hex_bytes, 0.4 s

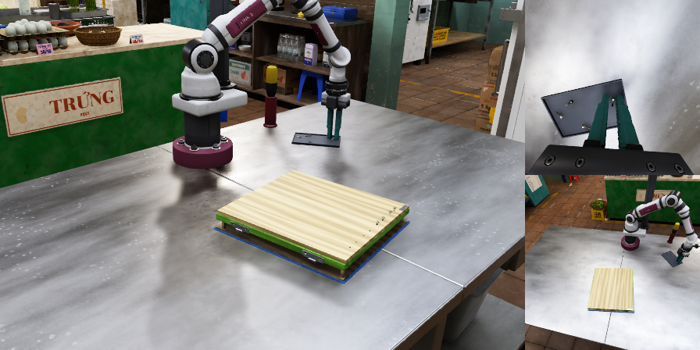R 237 543 1581, 1 100 0, 88 -1 -47, 12. Camera 559, 1 40 92, 100 -2 0

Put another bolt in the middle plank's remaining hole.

800802816800800800FFA
